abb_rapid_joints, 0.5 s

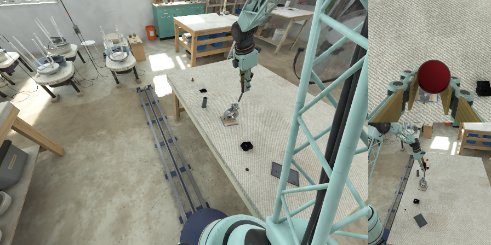R joints -8 34 100 -31 45 99, 837 -11 333, 13 -35 -93, -94 -35 0, 35. Torso joints 155. Base. Head 12 50. Camera 55 226 820, 63 13 -77, 21 -98 0
MoveAbsJ [-8.0,33.6,100.1,-30.6,45.4,98.9], vmax, fine, tool0;
g_MoveTo 34.6;
Set_torso [155.0];
Set_base [0.0,0.0,0.0];
Set_head [12.0,50.1];

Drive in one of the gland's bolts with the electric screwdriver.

MoveAbsJ [-8.0,34.5,100.5,-31.4,44.2,99.9], vmax, fine, tool0;
g_MoveTo 19.6;
